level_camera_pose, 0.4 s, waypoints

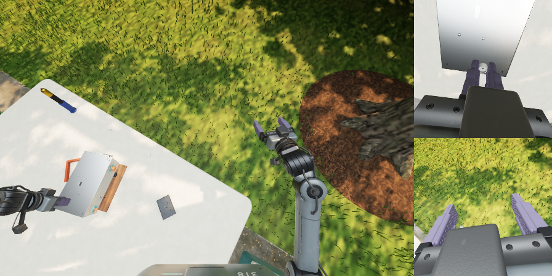R 249 575 289, -15 43 89, 99 0 17, 94. L -624 740 -7, 1 100 0, 96 -1 -27, 15. Base. Head 0 69. Camera 1758, 0 93 36, 100 0 0
R562644322485543589599500517094 L344685248501600500596499473015 B500500500 E500500

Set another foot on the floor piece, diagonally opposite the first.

L323689243501600500596499472009
